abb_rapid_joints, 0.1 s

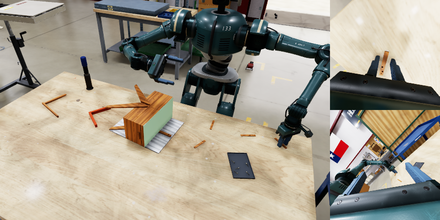R joints 51 54 -53 105 -29 47 -45, 445 -75 357, 1 100 0, 84 -1 -55, 110. L joints 89 84 -130 101 -99 50 66, 315 476 13, 0 0 -100, 72 -69 0, 30. Torso joints 416. Base. Camera 1321 270 860, -72 -33 -61, -42 91 1
T_ROB_R: MoveAbsJ [51.3,53.9,-53.3,105.2,-28.6,47.3,-44.6], vmax, fine, tool0;
T_ROB_R: g_MoveTo 110.0;
T_ROB_L: MoveAbsJ [88.6,84.4,-129.6,101.0,-99.5,49.8,66.5], vmax, fine, tool0;
T_ROB_L: g_MoveTo 30.4;
Set_torso [415.6];
Set_base [0.0,0.0,0.0];

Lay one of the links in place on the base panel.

T_ROB_R: MoveAbsJ [51.2,52.0,-55.8,104.9,-28.9,45.6,-40.9], vmax, fine, tool0;
